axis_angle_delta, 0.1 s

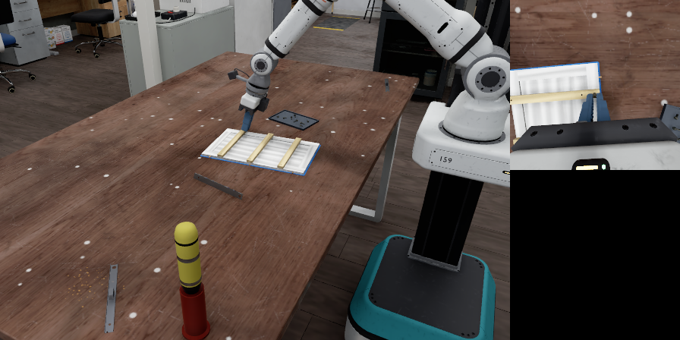R 158 -636 31, 3 -27 -96, -99 -11 0, 6. Base. Camera 1252 -32 603, -76 -40 -51, -46 89 0

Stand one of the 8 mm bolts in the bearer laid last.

position: 0.0 0.0 -0.3; gripper: 0.5
